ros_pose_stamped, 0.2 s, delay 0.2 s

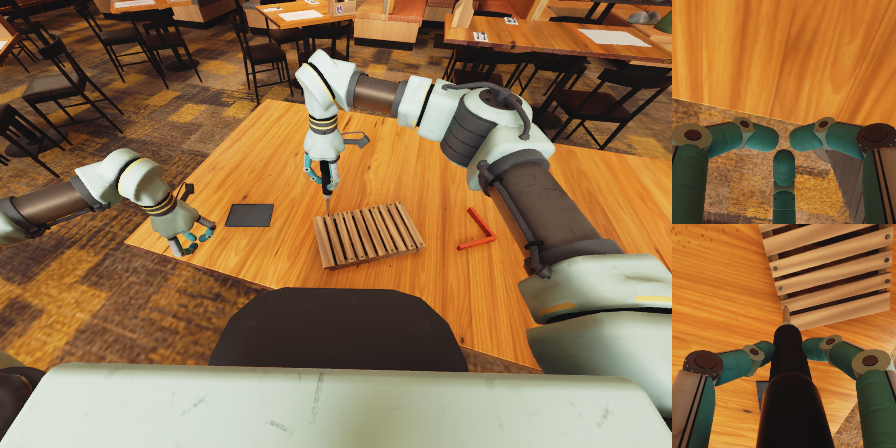R 547 40 192, 0 0 -100, -87 50 0, 22, tips 0 -17 146, 20 13 146, -14 8 146. L 404 381 90, 0 0 -100, 47 -88 0, 11, tips 0 14 132, 12 -7 132, -12 -7 132. Base. Camera 100 4 608, 58 1 -81, 2 -100 0
right_pose: {position: {x: 0.5465, y: 0.0397, z: 0.1919}, orientation: {x: -0.500, y: 0.866, z: -0.002, w: 0.001}}
right_gripper: {position: 0.0218}
right_thumb: {thumb_x: 0.0000, thumb_y: -0.0166, thumb_z: 0.1460}
right_index: {index_x: 0.0204, index_y: 0.0131, index_z: 0.1460}
right_middle: {middle_x: -0.0138, middle_y: 0.0077, middle_z: 0.1464}
left_pose: {position: {x: 0.4035, y: 0.3812, z: 0.0896}, orientation: {x: 0.970, y: 0.241, z: 0.000, w: 0.000}}
left_gripper: {position: 0.0113}
left_thumb: {thumb_x: 0.0000, thumb_y: 0.0136, thumb_z: 0.1323}
left_index: {index_x: 0.0117, index_y: -0.0068, index_z: 0.1324}
left_middle: {middle_x: -0.0120, middle_y: -0.0068, middle_z: 0.1324}
base: {forward: 0.0000, left: 0.0000, turn_left: 0.000}

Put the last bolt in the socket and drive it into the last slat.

right_pose: {position: {x: 0.5454, y: 0.0400, z: 0.1890}, orientation: {x: -0.501, y: 0.866, z: -0.002, w: 0.001}}
right_gripper: {position: 0.0069}
right_thumb: {thumb_x: 0.0020, thumb_y: 0.0001, thumb_z: 0.1379}
right_index: {index_x: -0.0066, index_y: -0.0038, index_z: 0.1280}
right_middle: {middle_x: 0.0091, middle_y: 0.0001, middle_z: 0.1324}
left_pose: {position: {x: 0.4033, y: 0.3808, z: 0.0897}, orientation: {x: 0.970, y: 0.241, z: 0.000, w: 0.000}}
left_gripper: {position: 0.0114}
left_thumb: {thumb_x: 0.0000, thumb_y: 0.0130, thumb_z: 0.1322}
left_index: {index_x: 0.0115, index_y: -0.0068, index_z: 0.1322}
left_middle: {middle_x: -0.0113, middle_y: -0.0063, middle_z: 0.1326}
base: {forward: 0.0000, left: 0.0002, turn_left: 0.000}
